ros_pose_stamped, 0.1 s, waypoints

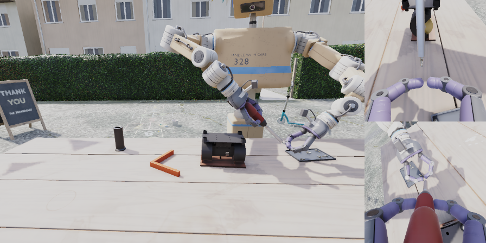R 473 -65 167, 1 71 -71, 85 -38 -36, 23, tips 0 -21 130, 0 19 130. L 473 42 57, 0 -73 -68, -100 1 -1, 4, tips 0 11 128, 0 -10 129. Base. Camera 1154 -297 366, -96 -7 -28, -7 100 -2
right_pose: {position: {x: 0.4727, y: -0.0647, z: 0.1672}, orientation: {x: -0.808, y: -0.448, z: -0.191, w: 0.332}}
right_gripper: {position: 0.0233}
right_thumb: {thumb_x: 0.0000, thumb_y: -0.0207, thumb_z: 0.1299}
right_index: {index_x: 0.0000, index_y: 0.0192, index_z: 0.1302}
left_pose: {position: {x: 0.4729, y: 0.0425, z: 0.0570}, orientation: {x: 0.643, y: -0.653, z: 0.285, w: 0.282}}
left_gripper: {position: 0.0044}
left_thumb: {thumb_x: 0.0000, thumb_y: 0.0106, thumb_z: 0.1283}
left_index: {index_x: 0.0000, index_y: -0.0103, index_z: 0.1290}
base: {forward: 0.0000, left: 0.0000, turn_left: 0.000}

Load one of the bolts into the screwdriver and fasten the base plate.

right_pose: {position: {x: 0.4740, y: -0.0869, z: 0.1896}, orientation: {x: -0.855, y: -0.394, z: -0.166, w: 0.293}}
right_gripper: {position: 0.0083}
right_thumb: {thumb_x: 0.0000, thumb_y: -0.0076, thumb_z: 0.1236}
right_index: {index_x: 0.0000, index_y: -0.0037, index_z: 0.1154}
left_pose: {position: {x: 0.4716, y: 0.0437, z: 0.0595}, orientation: {x: 0.649, y: -0.651, z: 0.270, w: 0.286}}
left_gripper: {position: 0.0071}
left_thumb: {thumb_x: 0.0000, thumb_y: 0.0125, thumb_z: 0.1292}
left_index: {index_x: 0.0000, index_y: -0.0122, index_z: 0.1299}
base: {forward: 0.0001, left: 0.0004, turn_left: 0.000}
